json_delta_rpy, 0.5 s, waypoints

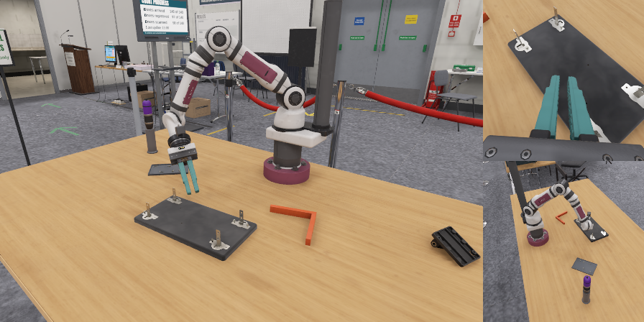R 393 -81 834, 36 67 -65, 81 -57 -14, 11. Camera 907 504 1232, -73 -57 -38, -62 79 0

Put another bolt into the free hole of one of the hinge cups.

{"arm": {"position": {"x": -79.6, "y": -146.9, "z": -8.9}, "rotation": {"roll": -27.8, "pitch": 16.9, "yaw": -11.8}}}
